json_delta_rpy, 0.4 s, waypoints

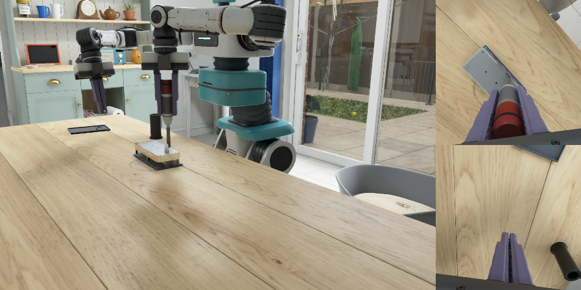R 505 -81 868, -8 27 -96, -98 -21 2, 2. L 384 258 909, 0 0 -100, -89 45 0, 31. Base. Camera 763 1348 1112, -43 -87 -26, -90 44 0

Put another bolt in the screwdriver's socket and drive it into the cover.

{"right": {"position": {"x": -13.6, "y": 62.6, "z": 0.0}, "rotation": {"roll": 10.7, "pitch": 1.9, "yaw": 1.1}, "grip": 0.00}, "left": {"position": {"x": -0.2, "y": 0.6, "z": -3.1}, "rotation": {"roll": -0.1, "pitch": 0.2, "yaw": -0.1}, "grip": 0.00}}
